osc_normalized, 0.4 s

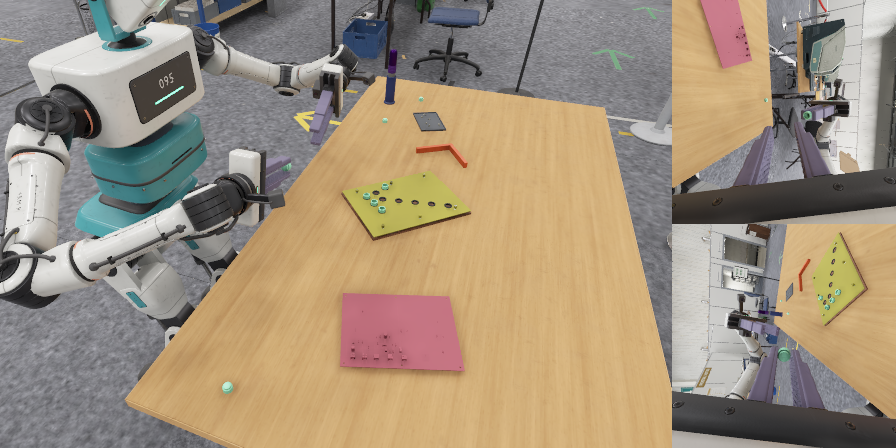R 464 -81 305, 0 96 -29, 0 -29 -96, 19. L 466 89 296, 8 -94 -34, 11 -33 94, 32. Base. Camera 824 -743 783, -27 72 -64, 94 35 0

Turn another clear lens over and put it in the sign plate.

[-0.154, 0.301, 0.258, 0.342, 0.007, 0.000, 0.78, -0.167, -0.288, 0.295, -0.391, -0.102, -0.108, 0.49, 0.000, 0.000, 0.000]
